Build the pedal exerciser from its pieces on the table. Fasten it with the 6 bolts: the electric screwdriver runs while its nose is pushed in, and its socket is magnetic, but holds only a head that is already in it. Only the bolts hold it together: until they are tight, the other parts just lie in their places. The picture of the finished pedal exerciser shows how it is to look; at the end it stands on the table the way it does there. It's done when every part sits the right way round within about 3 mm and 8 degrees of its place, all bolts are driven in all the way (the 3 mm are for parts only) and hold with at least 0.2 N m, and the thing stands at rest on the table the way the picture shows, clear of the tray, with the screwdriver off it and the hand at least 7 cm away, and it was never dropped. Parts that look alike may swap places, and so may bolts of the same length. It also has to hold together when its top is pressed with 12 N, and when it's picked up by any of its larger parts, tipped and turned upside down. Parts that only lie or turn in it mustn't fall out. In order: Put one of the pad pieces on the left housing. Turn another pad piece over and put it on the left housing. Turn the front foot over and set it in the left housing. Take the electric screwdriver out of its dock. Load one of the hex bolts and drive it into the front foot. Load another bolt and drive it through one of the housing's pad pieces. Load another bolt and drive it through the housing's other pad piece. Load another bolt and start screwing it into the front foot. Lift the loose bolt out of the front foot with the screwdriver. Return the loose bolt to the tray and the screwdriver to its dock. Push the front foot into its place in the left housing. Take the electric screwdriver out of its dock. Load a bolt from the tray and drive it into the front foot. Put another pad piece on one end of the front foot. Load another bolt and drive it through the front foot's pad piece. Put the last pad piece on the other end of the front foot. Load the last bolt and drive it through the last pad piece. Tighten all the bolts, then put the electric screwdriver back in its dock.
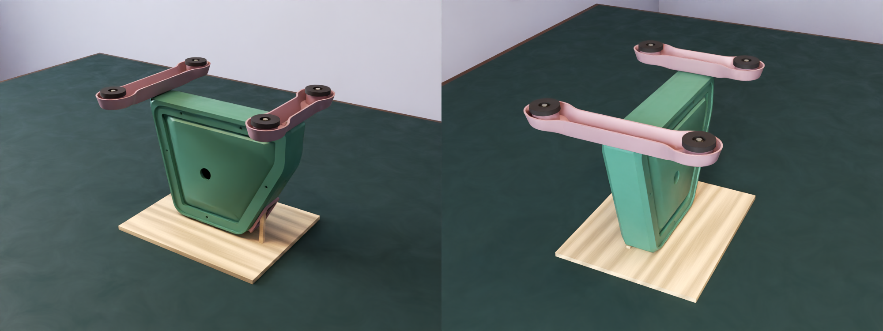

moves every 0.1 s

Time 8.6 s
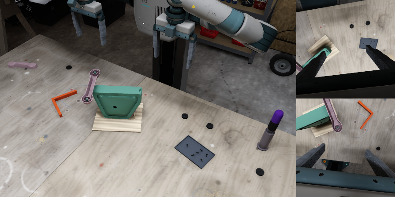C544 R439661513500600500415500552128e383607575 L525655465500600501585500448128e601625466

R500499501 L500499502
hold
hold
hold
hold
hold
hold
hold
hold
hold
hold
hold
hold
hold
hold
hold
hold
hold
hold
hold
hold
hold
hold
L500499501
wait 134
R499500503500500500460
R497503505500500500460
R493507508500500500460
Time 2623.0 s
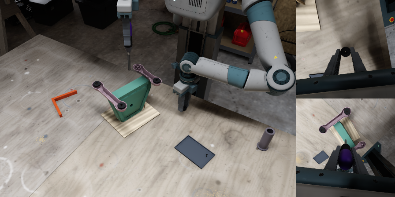C544 R481640478500600499501501600033e421583536 L543730477500600500570500572031e624662448

R457483528 L477454537
R457482528 L474451543e442487487
R457483527e478496539 L474449547e433470481
R458483526 L475448548e425453477
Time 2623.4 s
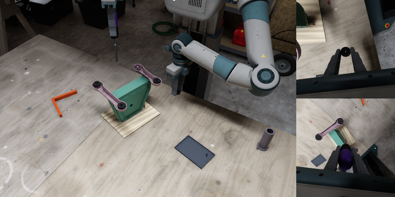C544 R469635485500600499501501600033e413582548 L536717487500600500570500572031e608659445

R460484525 L475449548e422447481
R464485523 L475450545e423446487
R470487520 L474452542e426447494
R478490516 L470454534e432445499
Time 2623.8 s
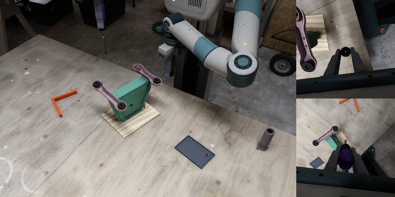C544 R456631493500600499501501600033e408581560 L527699503500600499570500571031e584643440

R485492511 L464457526
R491494507 L456461512
L449465501
L446471489
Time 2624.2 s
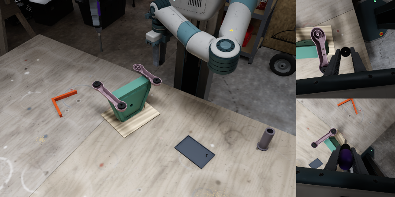C544 R452630495500600499501501600033e406581564 L513687507501600500570499571031e566630441

L446477483
L453485482
L462490484
L474496489
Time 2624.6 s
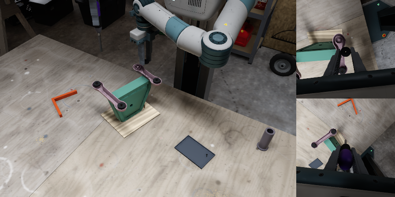C544 R452630495500600499501501600033e406581564 L498683501501600500570499572031e559624443

L485499492
L493500496
hold
hold
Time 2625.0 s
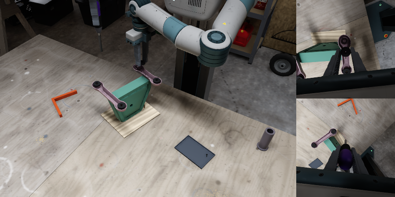C544 R452630495500600499501501600033e406581564 L495683500500600500570500571031e557624444

hold
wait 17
L500501502
L499504504
L495508508
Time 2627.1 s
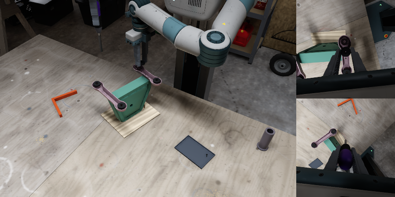C544 R452630495500600499501501600033e406581564 L494684500500600500570500571031e557624444

L492512512
L489514513
L489515513
L492513509
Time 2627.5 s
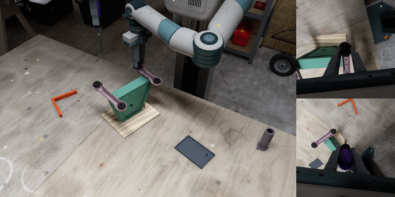C544 R452630495500600499501501600033e406581564 L491688504501600500570499572031e553627447

L496509506
L499505503
hold
hold
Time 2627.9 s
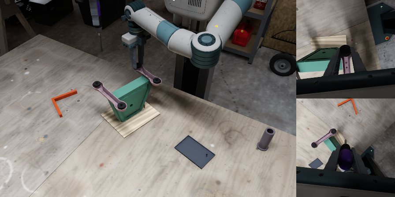C544 R452630495500600499501501600033e406581564 L490690505500600500570500571031e552629448

hold
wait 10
L502500500
L502502500
L502503500
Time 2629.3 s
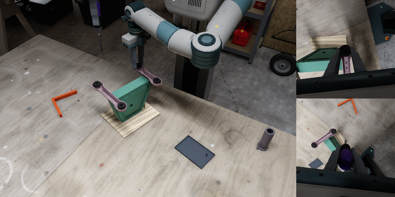C544 R452630495500600499501501600033e406581564 L490691505500600500570500571031e552629448

L502504500
L502504499
L502504499
L502499500
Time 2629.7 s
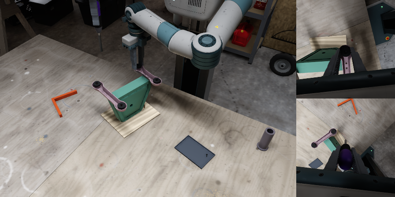C544 R452630495500600499501501600033e406581564 L490692505500600500570500571031e552630448

L501499500
hold
hold
hold
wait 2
